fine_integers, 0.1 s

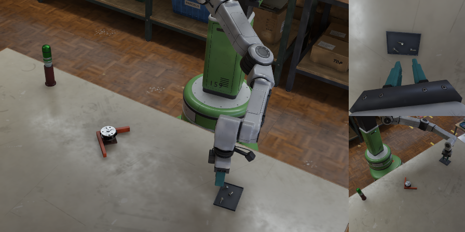R 892 260 90, 0 0 -100, 97 26 0, 30. Base. Camera 2115 514 1349, -73 -26 -63, -37 93 5
89173,26050,8998,19098,24927,-33,3031,0,0,0

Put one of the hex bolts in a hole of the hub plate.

88406,26367,8479,18020,25718,-36,3031,-2,-3,0
